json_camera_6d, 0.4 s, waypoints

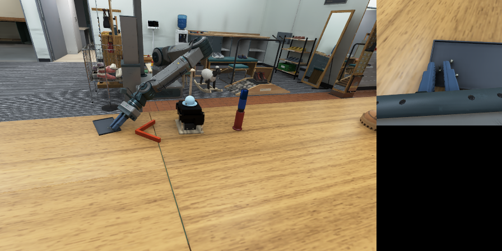R -336 4 885, -62 76 -21, -68 -38 63, 13. Base. Camera 458, 6 -88 -47
{"arm": {"position": [-0.336, 0.004, 0.885], "rotation": [-0.396, -0.535, -0.746, -0.678, -0.378, 0.631], "gripper": 0.013}, "base": [0.000, 0.000, 0.000]}

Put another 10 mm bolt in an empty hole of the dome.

{"arm": {"position": [-0.336, 0.004, 0.886], "rotation": [-0.397, -0.534, -0.746, -0.678, -0.378, 0.631], "gripper": 0.004}, "base": [0.000, 0.000, 0.001]}
